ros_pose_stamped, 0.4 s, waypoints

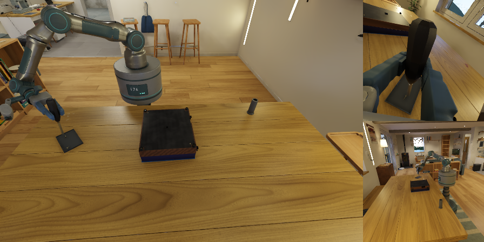R 562 -343 932, 59 73 -34, 79 -60 11, 31. Base. Camera 1224 226 1467, -74 7 -67, 7 100 2
pose: {position: {x: 0.5619, y: -0.3430, z: 0.9319}, orientation: {x: -0.718, y: -0.394, z: -0.531, w: 0.216}}
gripper: {position: 0.0314}
base: {forward: 0.0000, left: 0.0000, turn_left: 0.000}

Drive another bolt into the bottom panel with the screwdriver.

pose: {position: {x: 0.5535, y: -0.3471, z: 0.9422}, orientation: {x: -0.744, y: -0.298, z: -0.587, w: 0.117}}
gripper: {position: 0.0004}
base: {forward: -0.0001, left: -0.0001, turn_left: 0.000}
